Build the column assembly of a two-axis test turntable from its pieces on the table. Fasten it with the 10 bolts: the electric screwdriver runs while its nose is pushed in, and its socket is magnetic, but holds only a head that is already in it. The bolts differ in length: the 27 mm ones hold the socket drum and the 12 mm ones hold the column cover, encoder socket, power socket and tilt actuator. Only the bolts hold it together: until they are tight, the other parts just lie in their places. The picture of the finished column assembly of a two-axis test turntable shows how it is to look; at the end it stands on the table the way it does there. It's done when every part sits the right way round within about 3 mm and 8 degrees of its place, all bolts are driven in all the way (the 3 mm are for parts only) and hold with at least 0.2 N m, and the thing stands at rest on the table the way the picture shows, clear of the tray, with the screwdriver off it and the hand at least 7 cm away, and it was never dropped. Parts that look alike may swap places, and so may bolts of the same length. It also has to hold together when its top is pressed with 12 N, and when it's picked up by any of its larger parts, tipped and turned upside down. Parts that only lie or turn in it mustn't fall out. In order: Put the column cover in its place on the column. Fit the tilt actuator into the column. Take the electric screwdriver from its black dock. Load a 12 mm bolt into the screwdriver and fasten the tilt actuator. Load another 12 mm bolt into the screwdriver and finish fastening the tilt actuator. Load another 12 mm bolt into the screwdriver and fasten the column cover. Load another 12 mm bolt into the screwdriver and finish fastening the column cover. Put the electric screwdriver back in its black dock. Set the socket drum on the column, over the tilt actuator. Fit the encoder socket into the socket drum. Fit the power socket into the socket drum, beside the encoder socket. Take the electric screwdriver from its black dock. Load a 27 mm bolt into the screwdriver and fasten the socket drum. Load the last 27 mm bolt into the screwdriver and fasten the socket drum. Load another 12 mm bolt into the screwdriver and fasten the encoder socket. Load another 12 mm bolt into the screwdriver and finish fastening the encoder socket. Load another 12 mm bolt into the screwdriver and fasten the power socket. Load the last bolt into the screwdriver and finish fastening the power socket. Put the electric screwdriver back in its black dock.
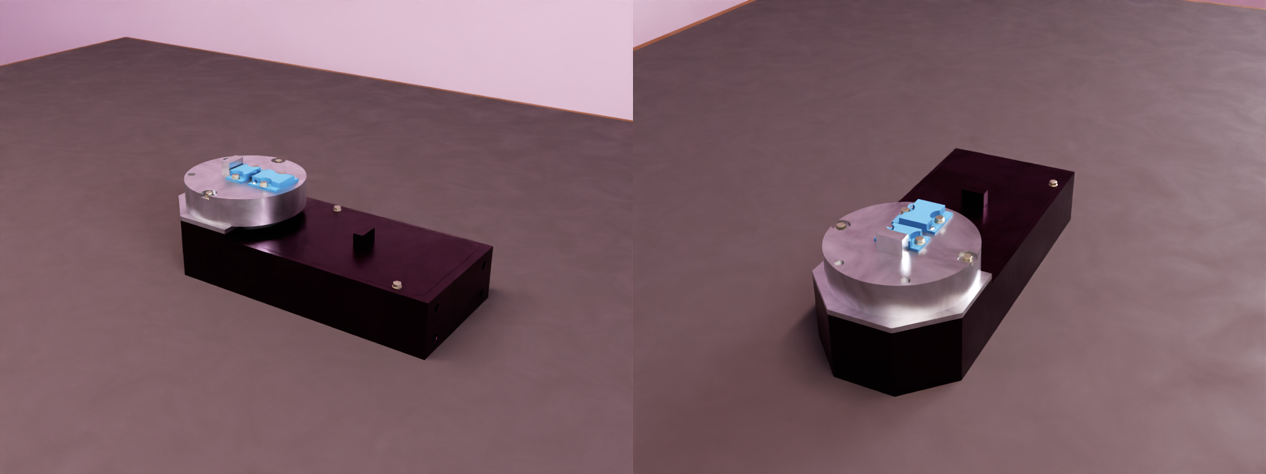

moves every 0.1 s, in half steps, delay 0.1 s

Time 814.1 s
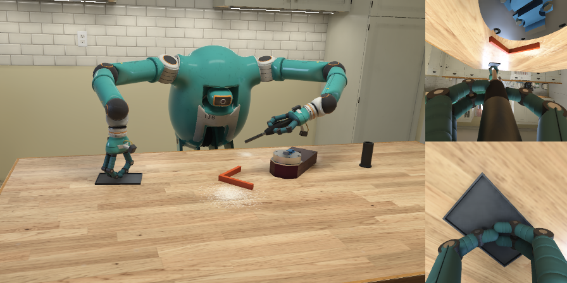C516 R429627579500600501440501420000t500495628i512505630m488506629e404551647 L559590610412540476527501404019t500520629i512483630m488486630e635545692

hold
hold
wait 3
Rt500499500i500501500
Rt500496501i500504501m500503501
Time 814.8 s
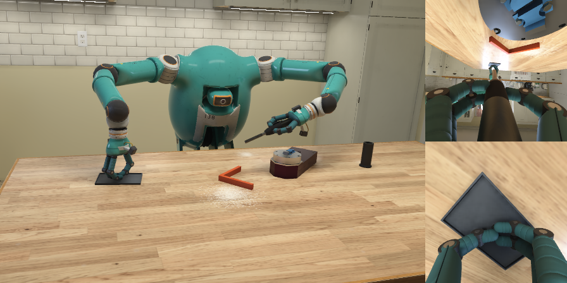C516 R429628579500600501440501420000t500495628i512505630m488506629e404552647 L559590610412540476527501404019t500520629i512483630m488486630e635545692

Rt500492501i500507501m500506501
Rt500492501i500507501m500507501
Rm500505501
hold
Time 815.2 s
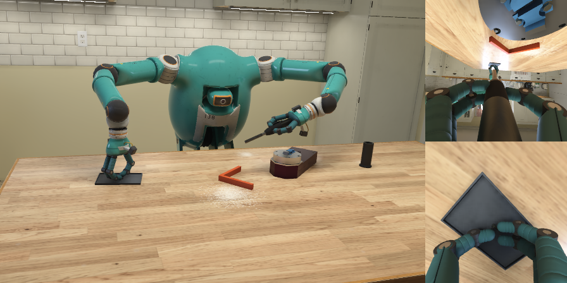C516 R429628579500600501440501420006t500488629i512511630m488511630e404552647 L559590610412540476527501404019t500520629i512483630m488486630e635545692

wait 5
R500498500
R500494500
R500492500
R500492502
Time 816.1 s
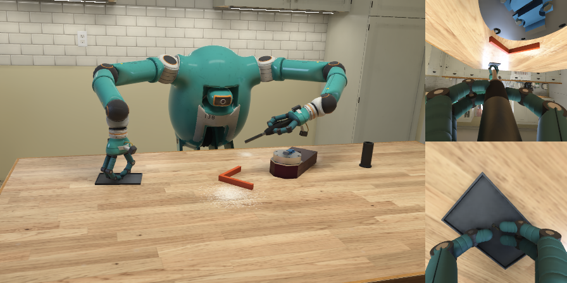C516 R429628579500600501440501420010t500486629i512513631m488513631e404552647 L559590610412540476527501404019t500520629i512483630m488486630e635545692

R500494500
R500496500
R500498500
hold
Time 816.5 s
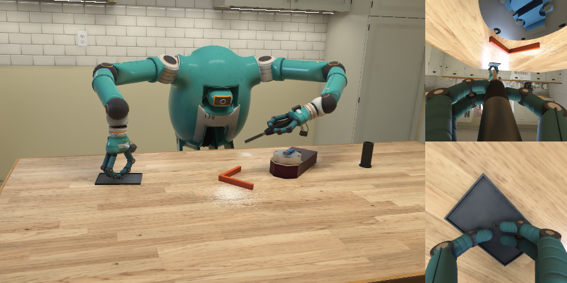C516 R429627579500600500440501420010t500486629i512513631m488513631e404551648 L559590610412540476527501404019t500520629i512483630m488486630e635545692

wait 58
R500506500
R498512500
R498514500
R500510500
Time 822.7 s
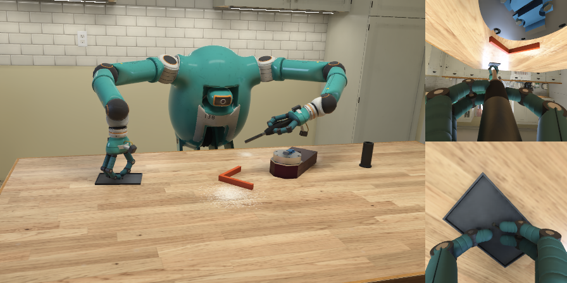C516 R429628579500600501440501420010t500486629i512513631m488513631e404552647 L559590610412540476527501404019t500520629i512483630m488486630e635545692

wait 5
R500502500
R500504500t500503500i500497500m500498500
Ri500499499m500499499 Lt500487494
Rt500504499i500497499m500497499
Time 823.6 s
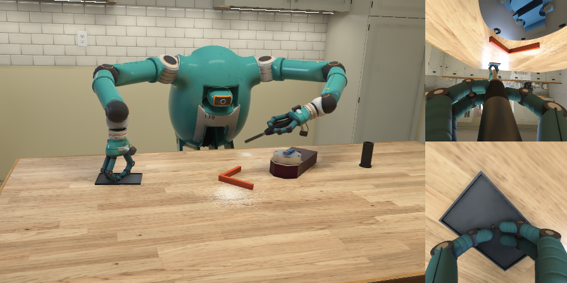C516 R429629579500600500440500420008t500487629i512512630m488512630e404552647 L559590610412540476527501404019t500520629i512483630m488486630e635545692

Rt500505497i500497498m500496498
Rt500504498i500497499
Ri500497499
Rt500500501i500499501m500499501
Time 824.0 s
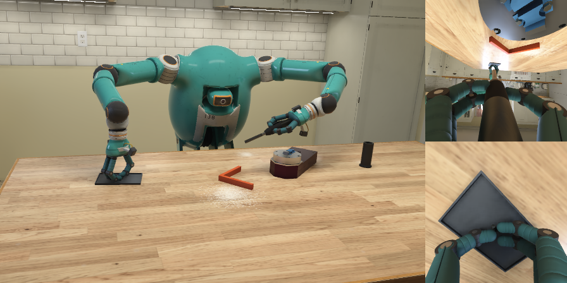C516 R429629579500600500440501420000t500492627i512509628m488509628e405552647 L559590610412540476527501404019t500520629i512483630m488486630e635545692

Rt500501500i500499500m500499500
Rt500502500i500498500m500498500
Rm500498500
Rt500502499i500498500m500498500
Ri500498500m500498500
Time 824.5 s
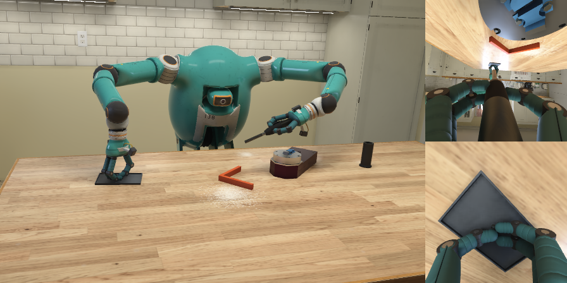C516 R429629579500600500440501420000t500494627i512507628m488507628e405552647 L559590610412540476527501404019t500520629i512483630m488486630e635545692

Rt500502500
hold
Rt500500501i500500501m500500501
hold
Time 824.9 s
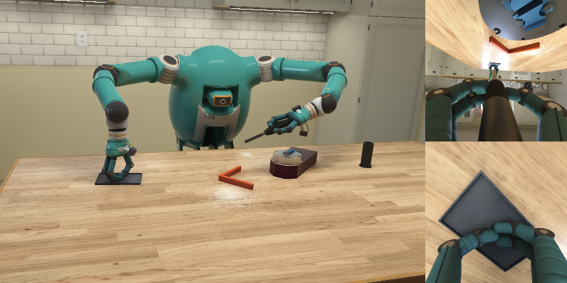C516 R429629579500600500440501420000t500495627i512506629m488506629e405552647 L559590610412540476527501404019t500520629i512483630m488486630e635545692

Ri500499500
Rt500501500i500499500m500499500
R500500500
hold
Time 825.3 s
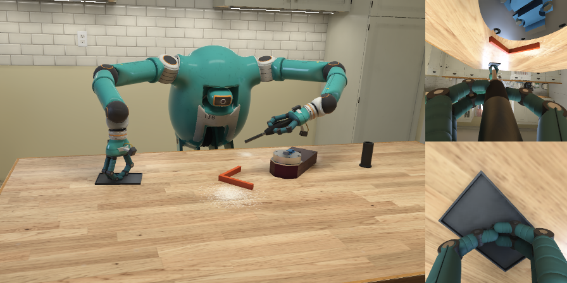C516 R429629579500600500440501420000t500494628i512505629m488505629e404552647 L559590610412540476527501404019t500520629i512483630m488486630e635545692

R500496502
R500494502
R500490500
R500488500
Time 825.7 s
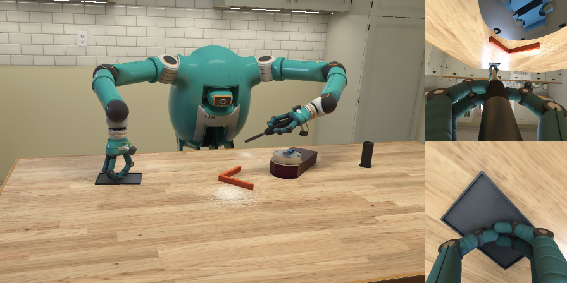C516 R429628579500600501440501420000t500495628i512505629m488505629e404552647 L559590610412540476527501404019t500520629i512483630m488486630e635545692

R500490500
R500492500e500488500
R500494500
hold
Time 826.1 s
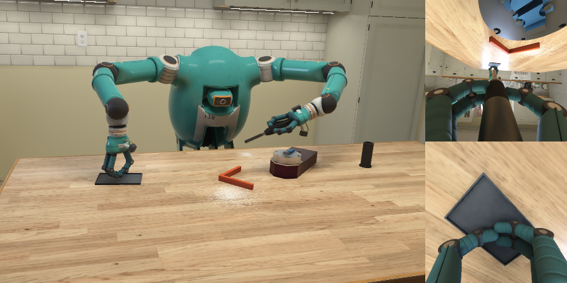C516 R429626579500600500440501420000t500495628i512505629m488505629e404550648 L559590610412540476527501404019t500520629i512483630m488486630e635546692

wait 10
Li500514492
hold
R500496500 L500496500
R500488500 L500490500
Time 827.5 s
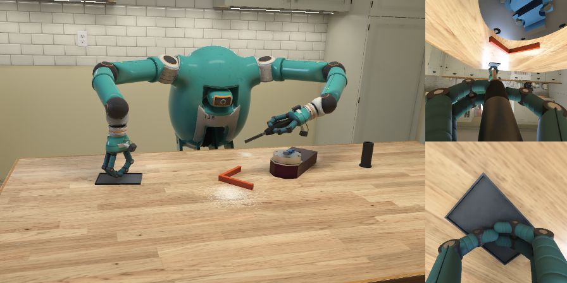C516 R429626579500600501440501420000t500495628i512505629m488505629e404550647 L559590610412540476527501404019t500520629i512483630m488486630e635546692

R504478501 L500480500
R515470507501500496500 L502464502e501474504
R531466517502500492500 L506454509
R553470528503500488500 L515456524500500498500
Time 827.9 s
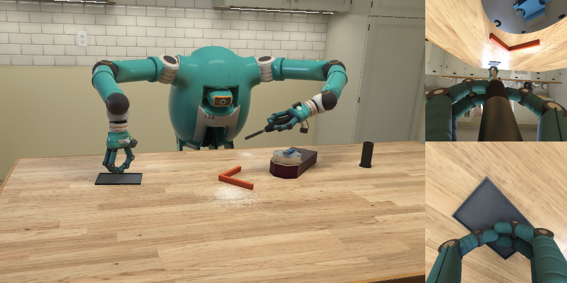C516 R431622580502600501440501420000t500495628i512505629m488505629e403548648 L559586610412540476527501404019t500520629i512483630m488486630e636543692

R574478536504500482500 L526466540
R585486541506500481500 L539480557499500496500
R589490542507500479500 L547492569499498494500
R589492542505500478500 L550498574499498494500
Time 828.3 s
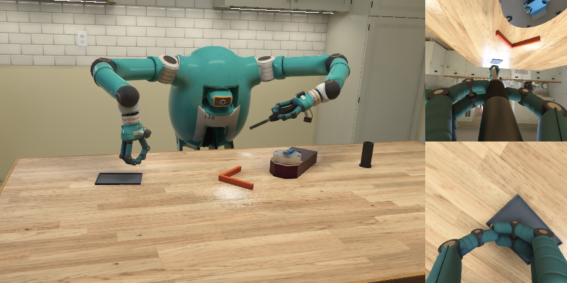C516 R446617587513599503441510420000t500495628i512505629m488505629e402547650 L565578619413542476527500404019t500520629i512483630m488486630e641537702

R589492544507500479500e502498498 L550506574499500496500
R589490542507500477500 L547516569499500496500
R590490540505500477500 L538526561501500496500
R591494542507500479500 L521536545501500496500
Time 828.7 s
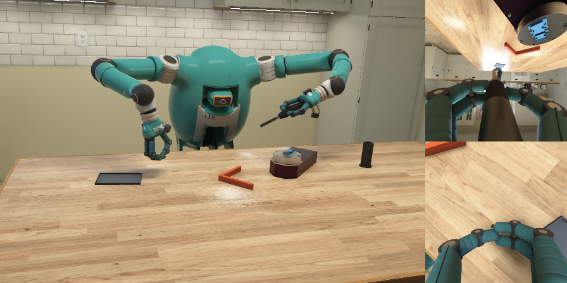C516 R466614597529595507443523421000t500495628i512505629m488505629e402547649 L576580635415545474528498404019t500520629i512483630m488486630e647534719

R589492542507500479500 L505534526
R587494543505500477500 L494524509
R587494543505500477500e512510490 L489512502
R589494544507500479500 L492506500
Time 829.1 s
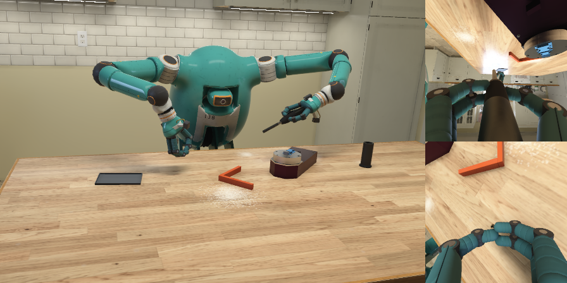C516 R486613606544589511448535422000t500495628i512505629m488505629e404550648 L578587641415546474529498404019t500520629i512483630m488486630e648535724

R591494544505500478500
R589494544505500478500
R587492541505500478500
R587492541505500478500
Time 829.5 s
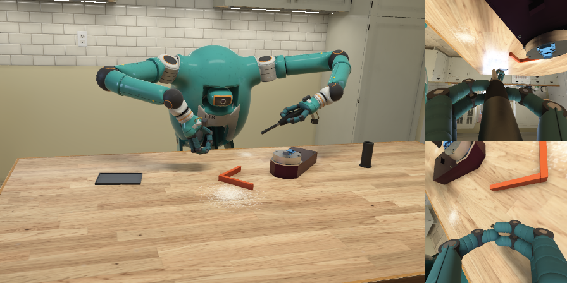C516 R507611616558580515455546424000t500495628i512505629m488505629e409554644 L577588641415546474528498404019t500520629i512483630m488486630e648535723

R589492544507500479500e532524482
R589492544507500479500
R589492542505500478500
R583494540505500478500
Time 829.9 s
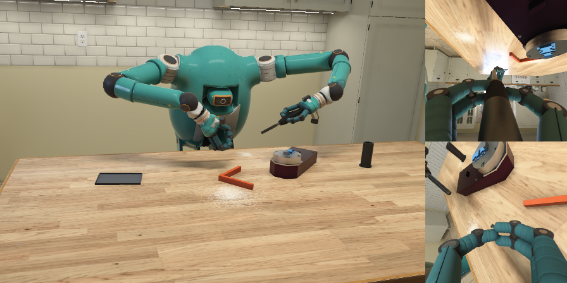C516 R527609626570570518463556426000t500495628i512505629m488505629e416560640 L577587641415546474528498404019t500520629i512483630m488486630e648535723

R574492538504500480500e536524485
R553494528503500486500
R534496515502500492500
R517496508
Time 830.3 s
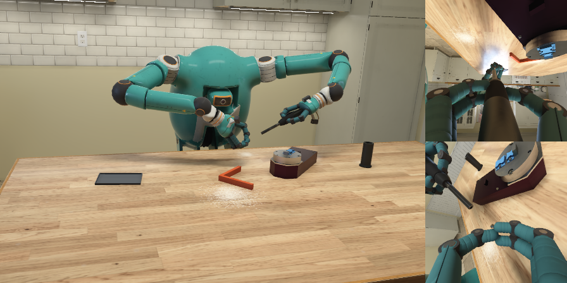C516 R543608634578559520471563428000t500495628i512505629m488505629e424566637 L577588641415547474528498404019t500520629i512483630m488486630e648535723

hold
R500500500500500498500
hold
hold
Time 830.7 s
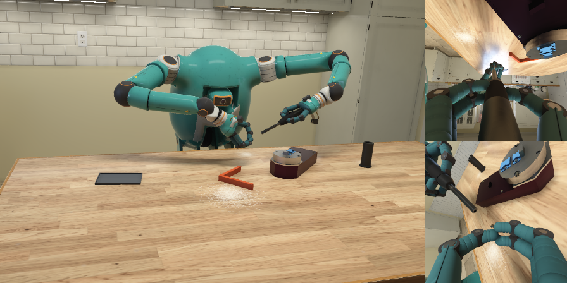C516 R545607634579557520472564428000t500495628i512505629m488505629e426566637 L577587641415546474528498404019t500520629i512483630m488486630e648535723

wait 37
L498500500
L491506496508496502500
L483512494515490505500
L475516493519488506500
